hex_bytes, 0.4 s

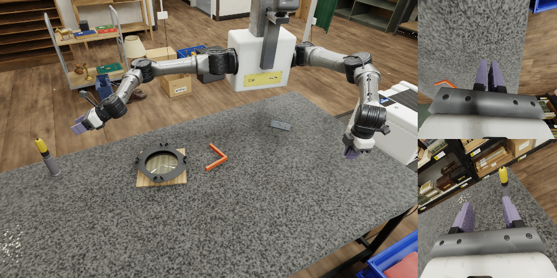R -530 656 852, -89 38 -26, -20 17 96, 56. L 523 666 701, 1 100 2, 5 2 -100, 8. Base. Camera 942, 0 65 76, 100 0 0

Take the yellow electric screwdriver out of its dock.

A71910BAF9349B8699686800800800800800800E7B800800800
